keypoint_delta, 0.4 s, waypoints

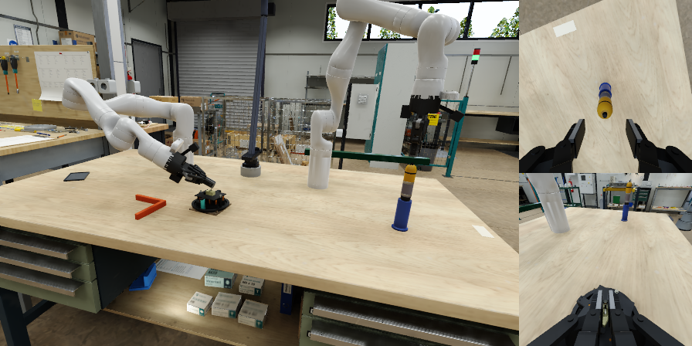R -167 314 921, 86 51 3, 3 0 -100, 6. L 458 151 804, 0 100 0, -57 0 -82, 56. Camera 410, 1 29 96, 100 -3 0

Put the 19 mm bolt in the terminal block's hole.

R496508500507489494506489505 L500500500
